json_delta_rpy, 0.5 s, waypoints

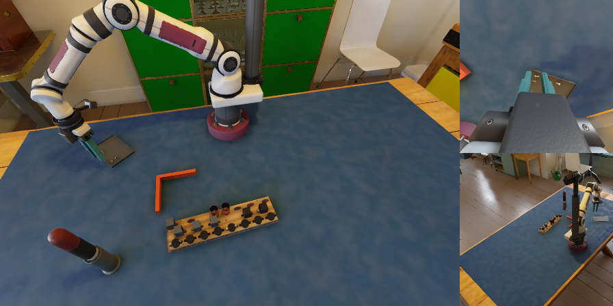R 121 -469 69, 4 3 -100, -59 -80 -5, 21. Camera 654 -95 614, -63 9 -77, 18 98 -3

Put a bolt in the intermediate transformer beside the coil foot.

{"arm": {"position": {"x": -75.4, "y": -24.5, "z": -36.7}, "rotation": {"roll": -1.7, "pitch": 2.4, "yaw": -15.8}}}
